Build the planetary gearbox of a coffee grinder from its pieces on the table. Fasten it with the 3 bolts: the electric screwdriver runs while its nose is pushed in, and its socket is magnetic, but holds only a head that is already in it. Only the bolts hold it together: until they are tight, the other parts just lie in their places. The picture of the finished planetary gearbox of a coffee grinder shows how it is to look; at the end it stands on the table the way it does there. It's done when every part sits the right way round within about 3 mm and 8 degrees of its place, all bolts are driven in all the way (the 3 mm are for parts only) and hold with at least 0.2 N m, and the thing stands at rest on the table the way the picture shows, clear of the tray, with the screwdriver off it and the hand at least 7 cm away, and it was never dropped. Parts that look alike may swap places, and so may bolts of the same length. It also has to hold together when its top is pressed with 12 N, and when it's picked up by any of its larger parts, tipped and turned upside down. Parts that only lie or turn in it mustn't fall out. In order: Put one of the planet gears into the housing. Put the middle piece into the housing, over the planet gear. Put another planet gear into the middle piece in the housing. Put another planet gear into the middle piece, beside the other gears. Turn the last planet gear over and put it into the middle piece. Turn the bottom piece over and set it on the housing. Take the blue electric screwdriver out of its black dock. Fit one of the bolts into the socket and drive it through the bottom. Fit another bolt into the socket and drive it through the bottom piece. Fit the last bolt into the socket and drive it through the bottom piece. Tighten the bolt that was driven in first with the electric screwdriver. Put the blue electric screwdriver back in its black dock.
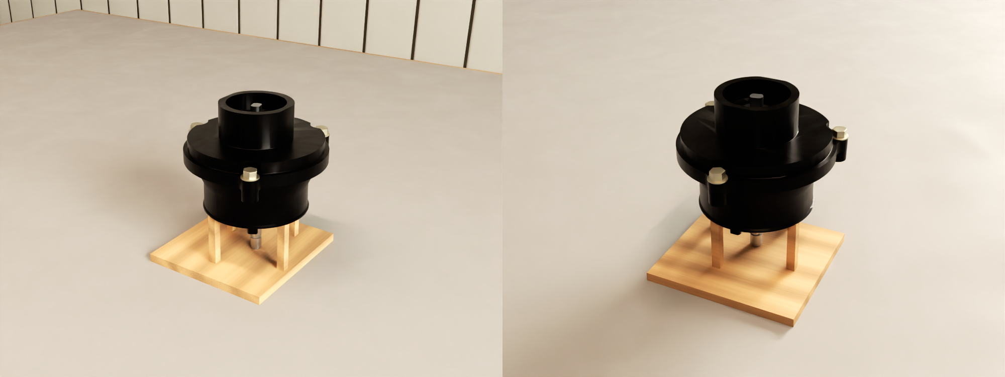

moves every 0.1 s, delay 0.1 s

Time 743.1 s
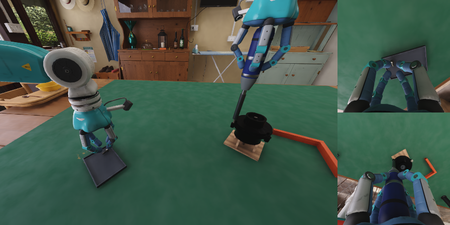C531 R551512327501600499589498454027t500480622i521500622m500520623r479500622e609477290 L454565314500600500596500471020t500517623i517500623m500483623r483500623e391496283 E500532

Ri460506466r541506466
Ri460506466m500456460r541506466
Ri460506466r541506466
Ri460506466m500457461r541506466
Ri460506466r541506466
Ri460506466r541506466
Ri460506466m500456460r541506466
Ri460506466r541506466
Ri460506466m500457461r541506466
Ri460506466r541506466
Ri460506466r541506466
Ri460506466m500456460r541506466
Ri460506466r541506466
Ri460506466m500457461r541506466
Ri460506466r541506466
Ri460506466r541506466
Ri460506466m500456460r541506466
Ri460506466r541506466
Ri460506466m500457461r541506466
Ri460506466r541506466
Ri460506466r541506466
Ri460506466m500456460r541506466
Ri460506466r541506466
Ri460506466m500457461r541506466
Ri460506466r541506466
Ri460506466r541506466
Ri460506466m500456460r541506466
Ri460506466r541506466
Ri460506466m500457461r541506466
Ri460506466r541506466
Ri460506466r541506466
Ri460506466m500456460r541506466
Ri460506466r541506466
Ri460506466m500457461r541506466
Ri460506466r541506466
Ri460506466r541506466
Ri460506466m500456460r541506466
Ri460506466r541506466
Ri460506466m500457461r541506466
Ri460506466r541506466
Ri460506466r541506466
Ri460506466m500456460r541506465
Ri460506466r541506465
Ri460506466m500457461r541506466
Ri460506466r541506466
Ri460506466r541506466
Ri460506466m500456460r541506465
Ri460506466r541506465
Ri460506466m500457461r541506466
Ri460506466r541506466
Ri460506466r541506466
Ri460506466m500456460r541506465
Ri460506466r541506465
Ri460506466m500457461r541506466
Ri460506466r541506466
Ri460506466r541506466
Ri460506466m500456460r541506465
Ri460506466r541506465
Ri460506466m500457461r541506466
Ri460506466r541506466
Ri460506466r541506466
Ri460506466m500456460r541506465
Ri460506466r541506465
Ri460506466m500457461r541506466
Ri460506466r541506465
Ri460506466r541506466
Ri460506466m500456460r541506465
Ri460506466r541506465
R500498498i460506466m500457461r541506466
R500498497i460506466r541506465
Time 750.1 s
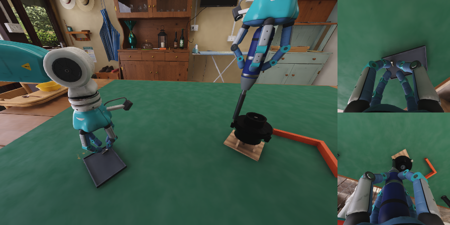C531 R551512326501600499589498454027t500480622i521500622m500520623r479500622e609477290 L454564314500600500596500471020t500517623i517500623m500483623r483500623e391496283 E500532

R500498497i460506466r541506465
R500499498i460506466r541506465
R500499498i460506466m500456460r541506465
Ri460506467m500457461r541506466
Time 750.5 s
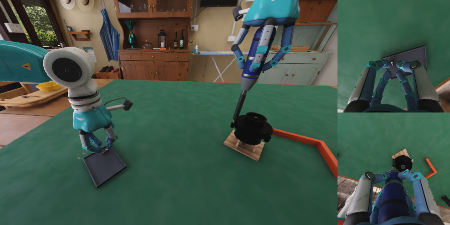C531 R551512326501600499589498454027t500480622i521500622m500520623r479500622e610477290 L454564314500600500596500471020t500517623i517500623m500483623r483500623e391496283 E500532

R501498499i460506466r541506465
Ri460506466r541506465
R500498500i460506466m500456460r541506465
Ri460506466r541506465
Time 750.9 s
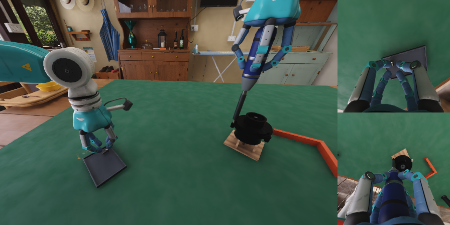C531 R551512326501600499589498454027t500480622i521500622m500520623r479500622e610477290 L454565314500600500596500471020t500517623i517500623m500483623r483500623e391496283 E500532

R499497499i460506467m500457461r541506466
Ri460506466r541506465
Ri460506467r541506466
Ri460506466r541506465
Ri460506466m500456460r541506465
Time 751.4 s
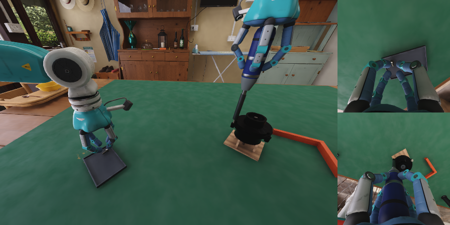C531 R551512326501600499589498454027t500480622i521500622m500520623r479500622e610477290 L454565314500600500596500471020t500517623i517500623m500483623r483500623e391496283 E500532

R500498499i460506466r541506465
Ri460506467m500457461r541506466
Ri460506466r541506465
Ri460506467r541506466
Ri460506466m500456460r541506465e502494500
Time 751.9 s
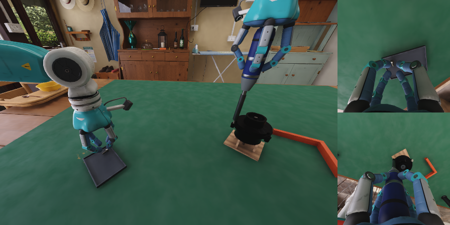C531 R551513326501600499589498454027t500480622i521500622m500520623r479500622e610477290 L454564314500600500596500471020t500517623i517500623m500483623r483500623e391496283 E500532

Ri460506466r541506465
Ri460506467r541506466
Ri460506466m500457461r541506465
Ri460506466r541506465
